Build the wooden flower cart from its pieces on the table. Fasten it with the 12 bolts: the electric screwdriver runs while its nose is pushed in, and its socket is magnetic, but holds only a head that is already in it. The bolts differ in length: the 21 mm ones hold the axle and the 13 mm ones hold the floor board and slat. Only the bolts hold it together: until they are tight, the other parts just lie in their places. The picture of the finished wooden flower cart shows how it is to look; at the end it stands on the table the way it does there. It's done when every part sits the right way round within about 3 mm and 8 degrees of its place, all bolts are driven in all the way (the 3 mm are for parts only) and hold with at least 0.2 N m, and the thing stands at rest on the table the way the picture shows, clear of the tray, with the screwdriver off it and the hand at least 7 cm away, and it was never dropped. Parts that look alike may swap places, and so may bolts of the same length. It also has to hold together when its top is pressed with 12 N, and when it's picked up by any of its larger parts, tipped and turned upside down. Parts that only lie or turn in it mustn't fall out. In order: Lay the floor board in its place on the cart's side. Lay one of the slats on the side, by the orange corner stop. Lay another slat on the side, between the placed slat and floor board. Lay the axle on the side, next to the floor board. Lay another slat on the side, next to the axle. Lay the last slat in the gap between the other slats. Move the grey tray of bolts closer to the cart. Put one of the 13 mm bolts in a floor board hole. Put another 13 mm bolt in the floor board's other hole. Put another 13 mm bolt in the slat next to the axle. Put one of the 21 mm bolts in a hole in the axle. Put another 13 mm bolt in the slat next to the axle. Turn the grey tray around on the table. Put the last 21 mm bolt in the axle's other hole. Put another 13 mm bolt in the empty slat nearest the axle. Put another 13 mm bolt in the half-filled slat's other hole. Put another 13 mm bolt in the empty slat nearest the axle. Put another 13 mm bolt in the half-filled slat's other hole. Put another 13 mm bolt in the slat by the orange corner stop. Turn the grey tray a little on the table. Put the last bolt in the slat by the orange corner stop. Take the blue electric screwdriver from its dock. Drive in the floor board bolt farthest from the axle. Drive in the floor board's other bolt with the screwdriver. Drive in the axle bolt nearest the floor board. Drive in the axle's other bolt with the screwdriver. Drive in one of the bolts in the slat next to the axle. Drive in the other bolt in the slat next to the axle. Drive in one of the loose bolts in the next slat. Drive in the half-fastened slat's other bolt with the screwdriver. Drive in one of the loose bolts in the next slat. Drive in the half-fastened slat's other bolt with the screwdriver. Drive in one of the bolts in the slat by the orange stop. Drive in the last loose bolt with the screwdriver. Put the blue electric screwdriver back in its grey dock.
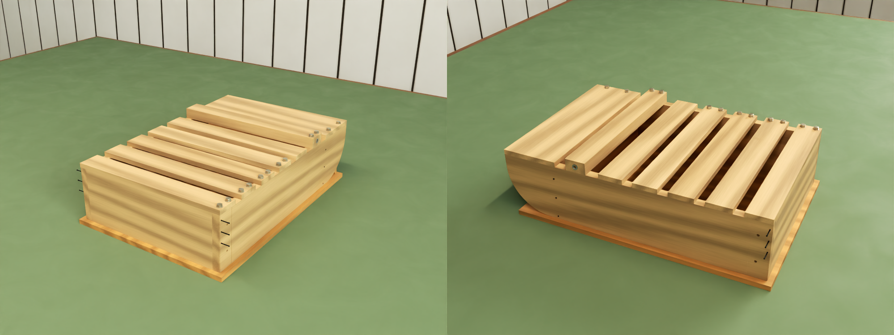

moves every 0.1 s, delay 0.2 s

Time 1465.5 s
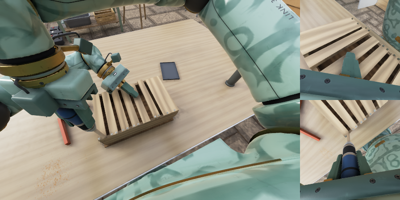C557 R462560273499598479600500491032e525510321 L487592316574557465457500410000e412549272 E476557

hold
hold
hold
hold
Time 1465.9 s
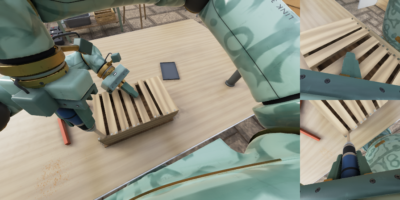C557 R462560273499598479600500491032e525510321 L487592316574557465457500410000e412549272 E476557

hold
hold
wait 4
R500501501
R500502501
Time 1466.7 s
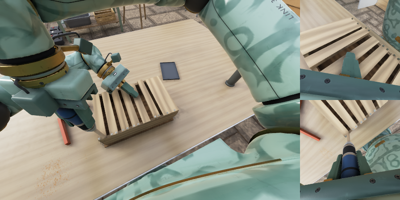C557 R462560273499598479600500491032e525510321 L487592316574557465457500410000e412549272 E476557

R500503501
R500504500
hold
R500503500
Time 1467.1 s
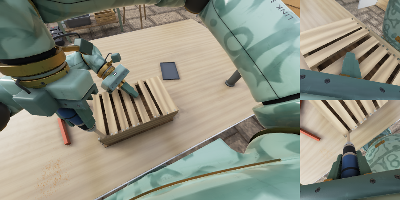C557 R462560273498598479600500491032e525510321 L487592316574557465457500410000e412549272 E476557

R500503501
R499504501
hold
hold
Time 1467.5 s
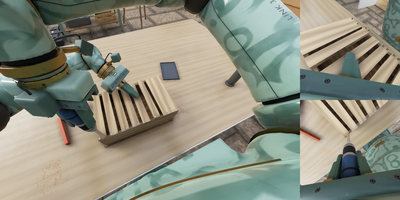C557 R462561273499598479600499491032e525511321 L487592316574557465457500410000e412549272 E476557

R500503500
R500504500
hold
hold
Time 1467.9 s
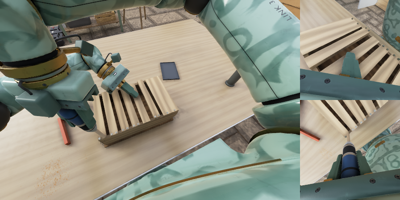C557 R462561273499598479600500491032e525511321 L487592316574557465457500410000e412550272 E476557

hold
R499504501
hold
hold
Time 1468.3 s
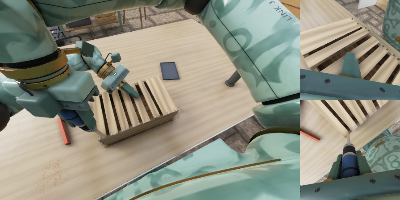C557 R462561273499598479600500491032e525511321 L487592316574557465457500410000e412550272 E476557

hold
R500504501
hold
hold
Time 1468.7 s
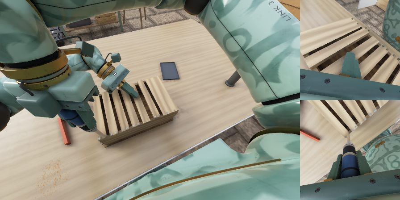C557 R462561273499598479600499491032e525511321 L487592316574557465457500410000e412550272 E476557

R499504500
hold
R499504501
hold
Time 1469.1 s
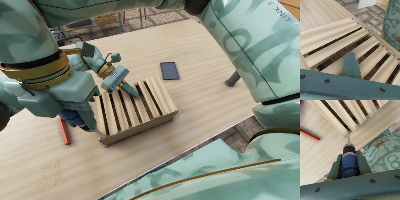C557 R462562273499598479600499491032e525511321 L487592316574557465457500410000e412550272 E476557

R500504501
hold
hold
R499504501
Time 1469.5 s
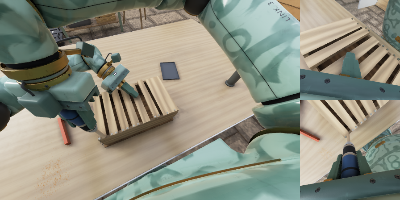C557 R462562273499598479600500491032e525511322 L487592316574557465457500410000e412550272 E476557

hold
hold
hold
R500504500
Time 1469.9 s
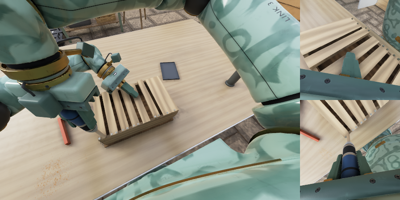C557 R462562274499598479600499491032e525511322 L487592316574557465457500410000e412550272 E476557

hold
R499504501
R499504501
hold
